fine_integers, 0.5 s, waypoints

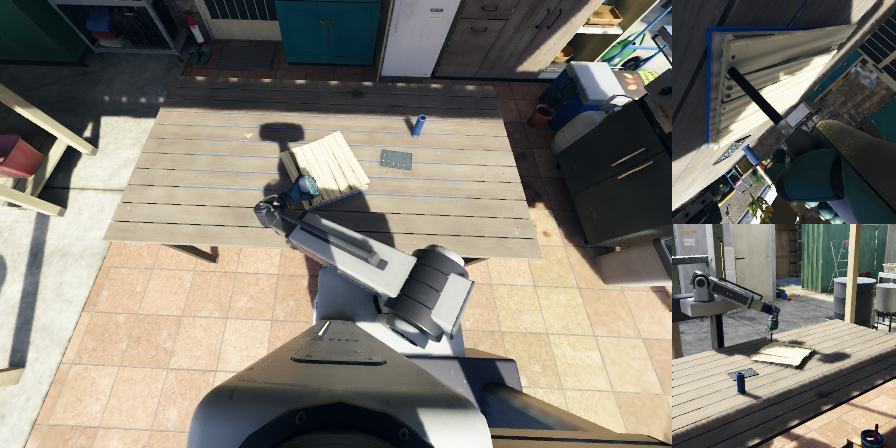R 442 237 144, 17 -98 -3, 94 17 -28, 0, tips 36 65 102, 19 32 74, 5 29 74, -8 26 69, -20 27 70. Base. Camera 9 175 884, 36 1 -93, 3 -100 0
44248,23714,14406,9295,14984,-12798,0,3592,6549,10182,1852,3225,7417,533,2882,7354,-791,2584,6939,-2016,2725,6963,0,0,0

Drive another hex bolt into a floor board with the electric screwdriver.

44693,23645,14305,9373,15107,-12669,0,3360,7039,9884,1896,3148,7278,535,2881,7343,-829,2854,5326,-1783,2885,4740,-2,-6,-2
